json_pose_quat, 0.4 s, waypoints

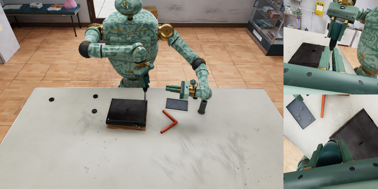R 464 106 220, 13 22 -97, 85 -53 0, 37. L 503 235 216, -18 -98 0, -98 18 1, 9. Base. Camera 1402 97 991, -74 -1 -68, -2 100 0
{"right": {"position": [0.464, 0.106, 0.220], "rotation": [0.065, -0.868, -0.480, -0.112], "gripper": 0.037}, "left": {"position": [0.503, 0.235, 0.216], "rotation": [0.544, 0.455, -0.540, 0.453], "gripper": 0.009}, "base": [0.000, 0.000, 0.000]}

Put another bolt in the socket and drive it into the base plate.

{"right": {"position": [0.465, 0.106, 0.215], "rotation": [0.061, -0.868, -0.481, -0.111], "gripper": 0.000}, "left": {"position": [0.504, 0.235, 0.216], "gripper": 0.010}}
